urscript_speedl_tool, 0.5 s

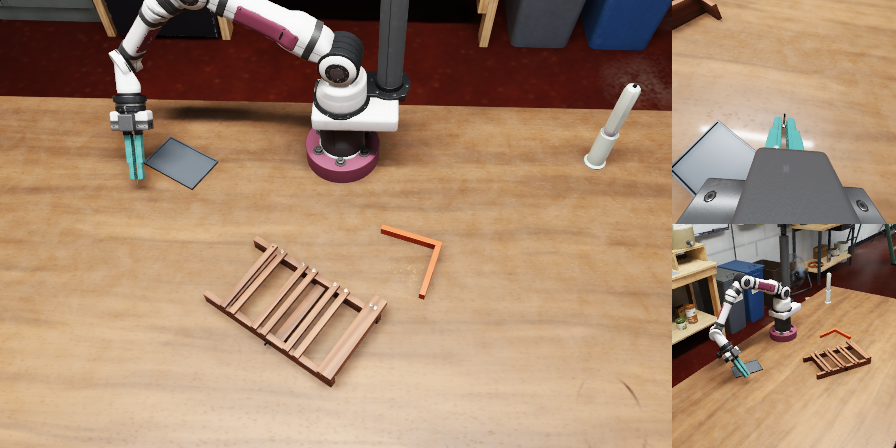R -470 1035 820, -1 74 -67, -100 0 1, 6. Camera 1084, -2 84 55, 100 3 0

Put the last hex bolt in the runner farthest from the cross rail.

speedl(in_tool([0.085, -0.077, -0.025, 0.14, -0.11, 0.65]), a=5)
rq_move(245)
